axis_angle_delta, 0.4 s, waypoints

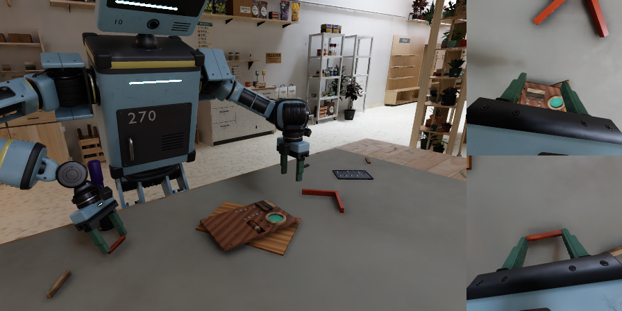R 324 -227 36, 29 28 -92, 70 -71 0, 65. L 426 343 123, 0 0 -100, 100 -8 0, 67. Base. Camera 1024 -274 472, -80 51 -31, 55 84 -3

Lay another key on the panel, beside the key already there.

right position: 0.0 -0.4 -0.9; rotation: 0.52 -0.38 0.77 23.9; gripper: 5.4
left position: 0.0 0.0 0.0
base: 0.0 0.0 0.0
